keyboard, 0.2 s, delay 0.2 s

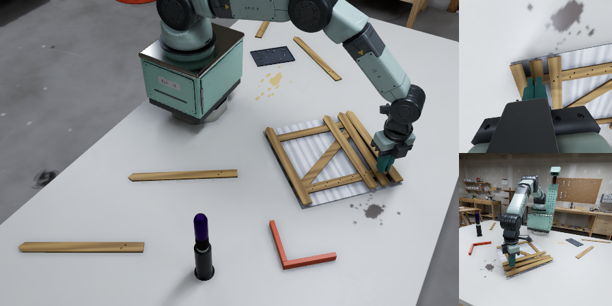R 428 910 825, -1 100 0, -96 -1 -29, 5. Camera 958, 0 72 69, 100 0 0

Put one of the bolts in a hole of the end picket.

> f2
